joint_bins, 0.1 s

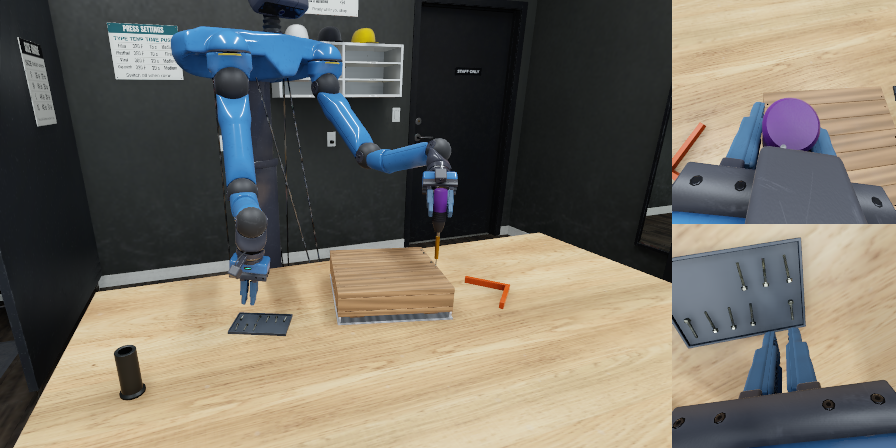R joints 29 19 77 -5 -105 -163, 457 -448 816, -17 0 -99, -73 -68 13, 12. L joints -9 42 63 36 -70 -49, 757 -13 1026, 44 -63 -64, -82 -57 -1, 41. Torso joints 704. Base. Camera 1286 -963 1317, -67 68 -30, 72 70 -1

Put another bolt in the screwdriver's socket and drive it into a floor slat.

130 131 118 127 131 128 32 128 128 128 128 128 128 84 128 128 128 128
